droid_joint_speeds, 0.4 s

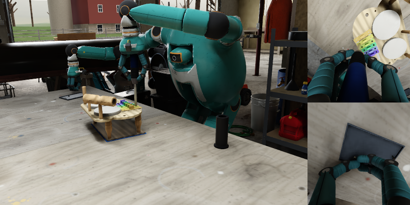R joints 41 66 -2 76 -116 99 147, 485 -542 28, 0 0 -100, 84 55 0, 0, tips 0 -6 128, 12 4 130, -12 4 130. L joints 104 56 -61 89 -85 103 10, 537 164 205, -5 0 -100, 69 -72 -4, 17, tips 0 18 145, 12 -18 146, -12 -14 147. Torso joints 416. Base. Camera 1105 1008 383, -59 -76 -26, -79 62 -3

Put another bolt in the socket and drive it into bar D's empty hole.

[0.03, 0.02, -0.01, 0.00, 0.03, 0.04, -0.05, 1.00, 0.000, 0.000, 0.000, 0.000, 0.000, 0.000, 0.000, 0.000, 0.000, 0.01, 0.00, 0.01, -0.01, 0.01, 0.01, 0.00, 0.98, 0.000, 0.000, 0.000, 0.000, 0.000, 0.000, 0.000, 0.000, 0.000, 0.000, 0.000, 0.000, 0.000]
